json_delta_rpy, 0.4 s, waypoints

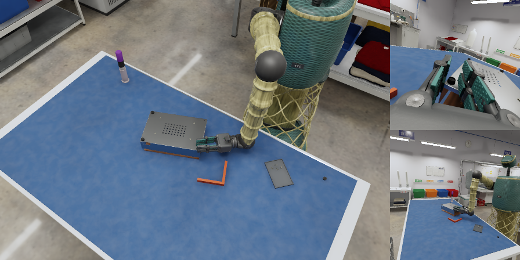R 676 -351 879, 46 -89 4, -89 -46 0, 25. Base. Camera 1462 -102 2132, -56 -20 -81, -32 95 -1

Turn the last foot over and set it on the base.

{"arm": {"position": {"x": 0.3, "y": -0.1, "z": 5.6}, "rotation": {"roll": 0.0, "pitch": 0.1, "yaw": 0.0}}}
